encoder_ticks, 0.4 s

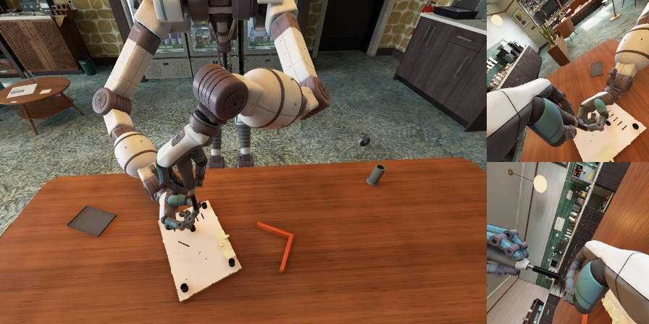R joints 39 39 -59 82 47 25 101, 736 -82 935, 26 94 21, 97 -25 -7, 0, tips 24 51 133, 28 66 134, 8 55 79. L joints 66 13 -45 85 60 -84 -26, 738 -87 1070, 7 8 -99, -27 96 6, 19, tips 23 -36 153, 35 -77 155, 10 -74 154. Torso joints 556. Base. Camera 1112 38 1487, -73 3 -68, 5 100 -2
2490,2489,1378,2985,2580,2331,3195,0,24,51,133,28,66,134,8,55,79,2797,2200,1533,3016,2727,1096,1750,19,23,-36,153,35,-77,155,10,-74,154,556,0,0,2048

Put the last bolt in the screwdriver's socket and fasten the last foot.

2489,2489,1378,2985,2581,2331,3195,0,25,59,127,29,60,132,8,55,79,2792,2201,1531,3018,2727,1099,1746,4,29,-69,141,30,-52,144,9,-66,151,556,0,0,2048
